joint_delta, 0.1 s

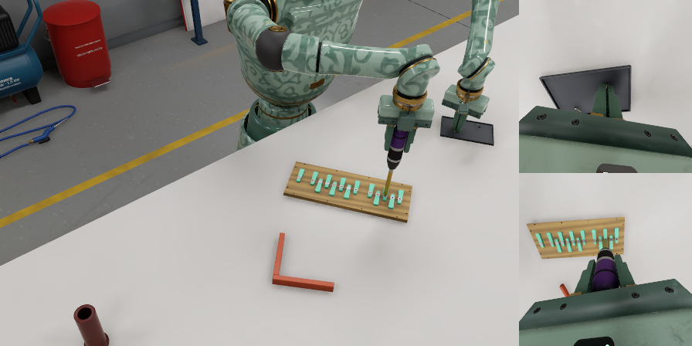R joints 118 28 -100 71 138 -110 123, 624 -192 945, -1 1 -100, 71 70 0, 33. L joints 125 20 -142 90 130 -61 173, 558 189 776, -2 6 -100, -97 -25 0, 2. Torso joints 206. Base. Camera 1151 -998 1704, -58 45 -68, 61 79 1

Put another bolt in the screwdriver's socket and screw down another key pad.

R500498499497501498500490 L498499499499499501500498 B500500500
